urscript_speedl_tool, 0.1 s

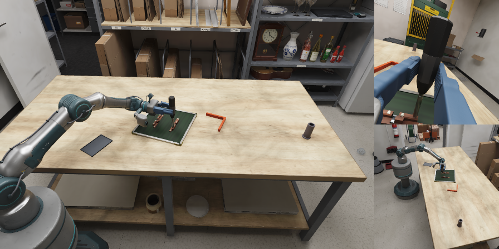R -81 772 1053, 94 -3 -34, -34 0 -94, 32. Base. Camera 926, 1 63 77, 100 -1 0

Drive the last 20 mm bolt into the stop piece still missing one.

speedl(in_tool([0.000, 0.000, 0.000, 0.00, 0.00, 0.00]), a=5)
rq_move(253)
set_base([0.000, 0.000, 0.00])
